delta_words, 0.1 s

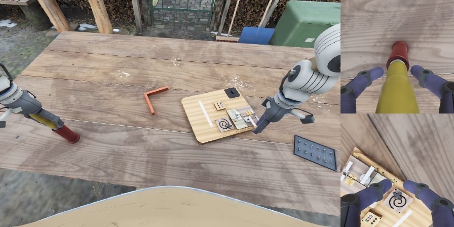R 321 466 246, 0 100 -1, -64 0 -77, 16, tips 0 -16 146, 0 16 146. L -418 447 246, 6 100 -2, -98 7 19, 39, tips 0 28 146, 0 -28 147. Base. Head 0 57. Camera 583, 0 84 54, 100 0 0

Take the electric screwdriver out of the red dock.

R right 0 close 1i500500500 L down 1 close 3t500497500i500503500 B500500500
